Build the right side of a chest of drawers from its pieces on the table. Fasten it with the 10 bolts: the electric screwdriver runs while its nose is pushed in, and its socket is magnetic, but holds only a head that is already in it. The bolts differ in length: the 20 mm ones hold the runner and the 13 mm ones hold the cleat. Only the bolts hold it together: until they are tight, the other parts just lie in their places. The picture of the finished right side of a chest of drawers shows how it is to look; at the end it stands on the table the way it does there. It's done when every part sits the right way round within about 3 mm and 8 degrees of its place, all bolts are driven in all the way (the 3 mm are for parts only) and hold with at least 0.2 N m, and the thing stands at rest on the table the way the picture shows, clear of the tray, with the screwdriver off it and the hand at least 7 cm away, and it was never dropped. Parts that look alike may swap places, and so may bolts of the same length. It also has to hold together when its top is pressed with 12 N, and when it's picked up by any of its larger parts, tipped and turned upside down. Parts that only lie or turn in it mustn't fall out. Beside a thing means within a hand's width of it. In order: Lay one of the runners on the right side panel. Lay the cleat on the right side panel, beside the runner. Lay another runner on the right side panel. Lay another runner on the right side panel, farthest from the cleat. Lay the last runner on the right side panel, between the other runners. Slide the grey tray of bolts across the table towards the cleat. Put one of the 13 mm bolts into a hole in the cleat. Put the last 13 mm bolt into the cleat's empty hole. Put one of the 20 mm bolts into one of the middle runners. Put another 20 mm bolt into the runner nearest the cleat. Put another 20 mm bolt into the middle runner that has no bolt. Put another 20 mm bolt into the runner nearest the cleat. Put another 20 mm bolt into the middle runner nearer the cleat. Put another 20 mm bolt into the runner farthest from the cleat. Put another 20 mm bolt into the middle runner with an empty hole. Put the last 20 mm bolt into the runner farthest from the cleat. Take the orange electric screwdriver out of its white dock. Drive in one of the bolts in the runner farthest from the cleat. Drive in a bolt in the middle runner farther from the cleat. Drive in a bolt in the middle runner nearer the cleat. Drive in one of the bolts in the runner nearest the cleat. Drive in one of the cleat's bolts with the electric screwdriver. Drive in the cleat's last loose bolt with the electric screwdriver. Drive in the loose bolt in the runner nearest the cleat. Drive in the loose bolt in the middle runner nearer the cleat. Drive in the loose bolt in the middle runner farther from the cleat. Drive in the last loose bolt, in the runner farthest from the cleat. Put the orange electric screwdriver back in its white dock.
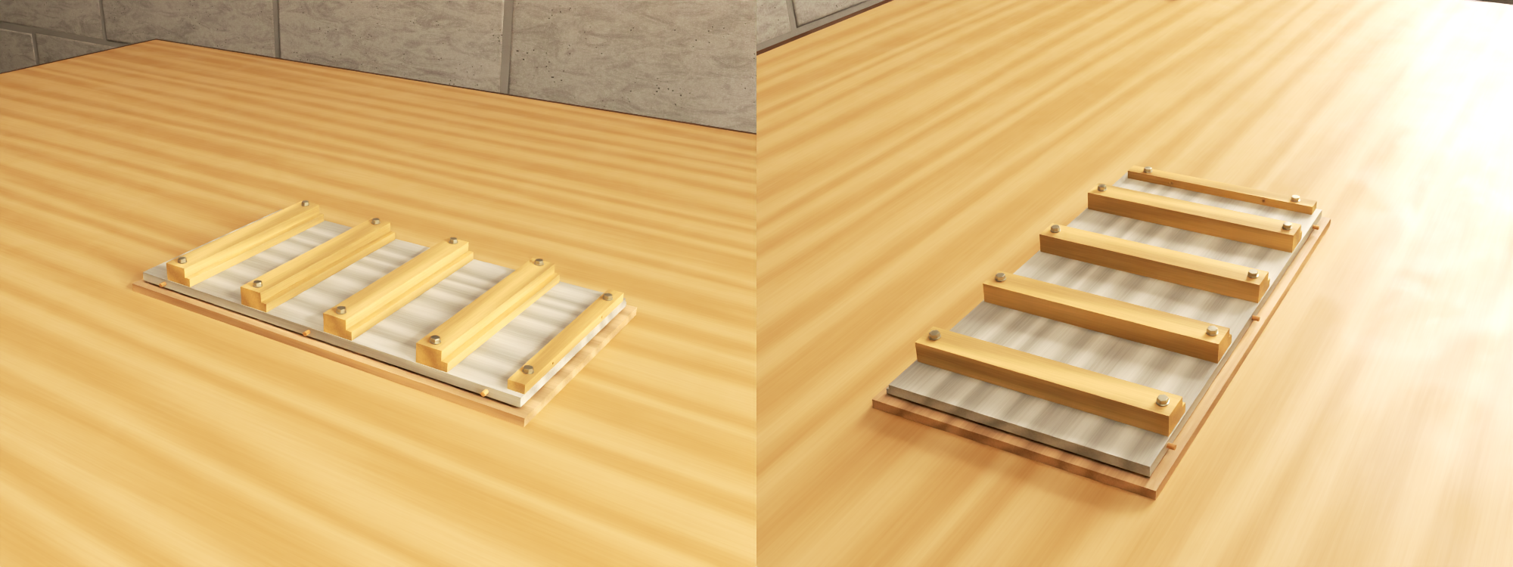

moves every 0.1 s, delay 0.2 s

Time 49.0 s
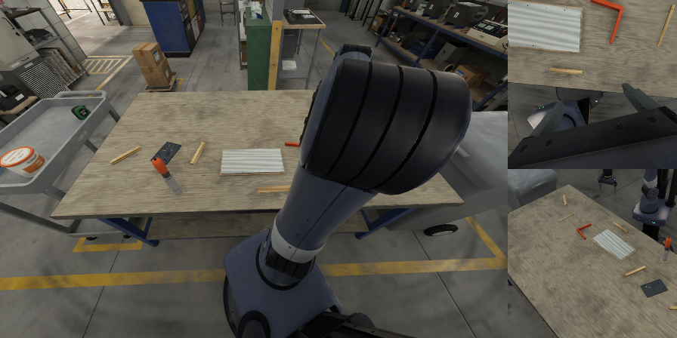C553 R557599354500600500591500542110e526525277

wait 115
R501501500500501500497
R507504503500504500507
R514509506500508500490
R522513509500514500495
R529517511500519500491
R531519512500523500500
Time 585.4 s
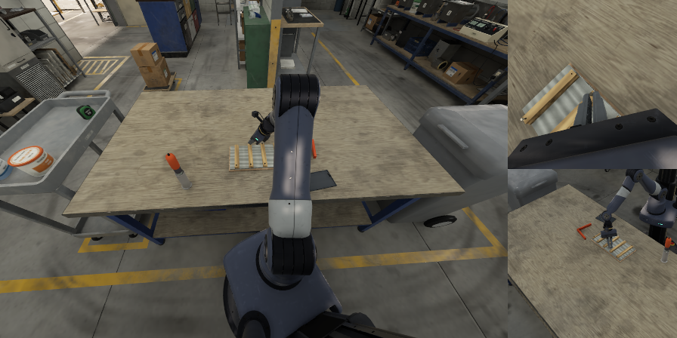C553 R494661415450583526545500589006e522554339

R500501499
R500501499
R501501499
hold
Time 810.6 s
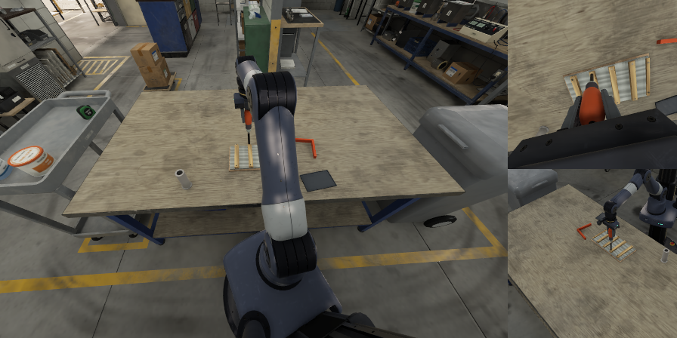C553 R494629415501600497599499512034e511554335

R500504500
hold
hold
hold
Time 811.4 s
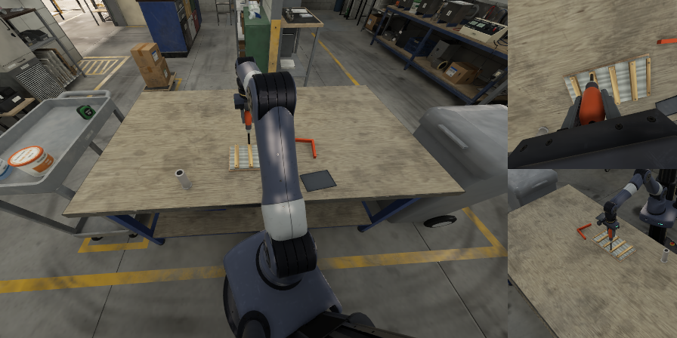C553 R494630415501600497599499512034e511554336

hold
R501504499
hold
hold
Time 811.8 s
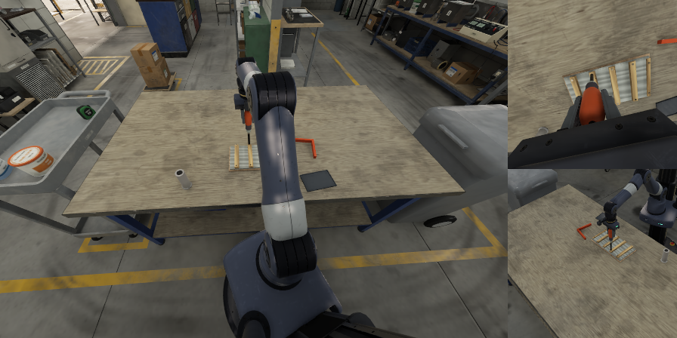C553 R494630415501600497599499512034e511554335

R500503499
R500504499
hold
hold
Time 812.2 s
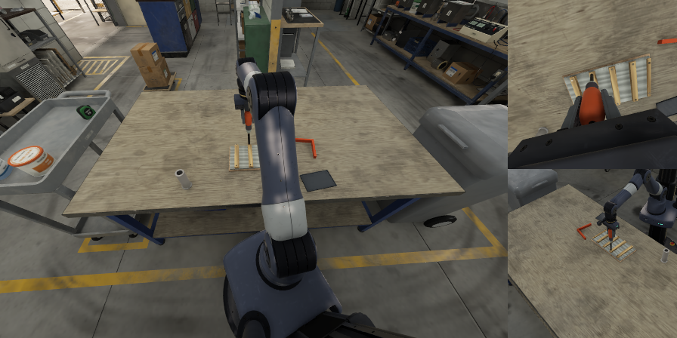C553 R494631415501600497599499512034e511554335

R501504499
hold
hold
R500504499
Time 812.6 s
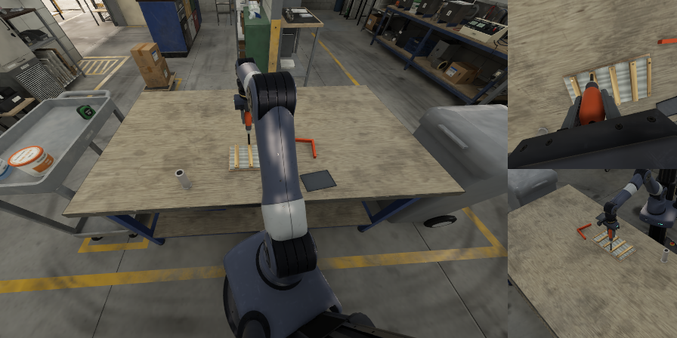C553 R494631415501600497599499512034e511554336

hold
hold
R501504499
hold
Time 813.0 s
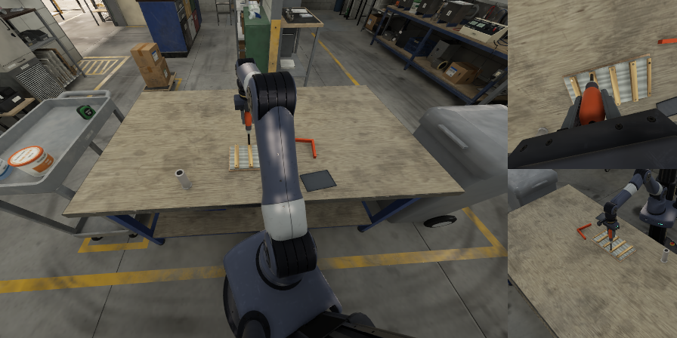C553 R494631415501600497599499512034e511554336

hold
R500504499
hold
hold
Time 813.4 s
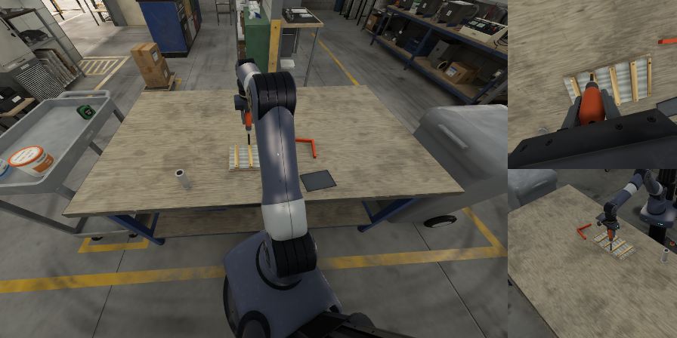C553 R494631415501600497599499512034e511554336

R501504499
R501505499
hold
hold
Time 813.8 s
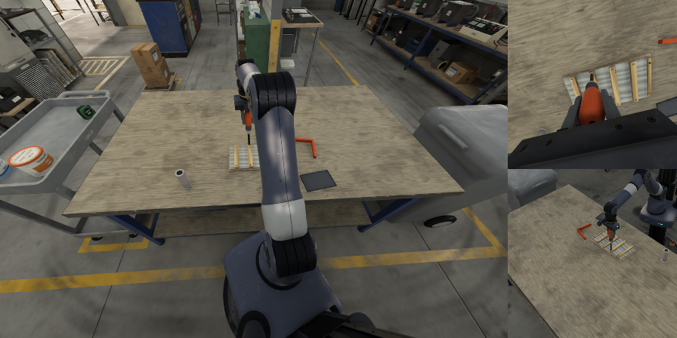C553 R494631415501600497599499512034e511554336

hold
hold
hold
hold
